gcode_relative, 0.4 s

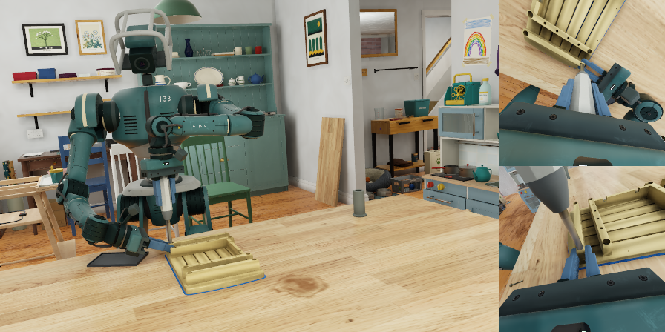R 479 50 30, -21 88 -43, 97 23 0, 13. L 470 55 166, 1 -2 -100, 50 -87 2, 30. Base. Camera 1716 162 447, -98 11 -16, 12 99 -8

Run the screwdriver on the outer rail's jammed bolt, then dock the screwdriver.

T1 G91 G1 X0.0 Y0.0 Z0.0 A0.0 B0.0 C0.0 S0.0
T2 G91 G1 X0.0 Y0.0 Z0.0 A0.0 B0.0 C0.0 S0.0
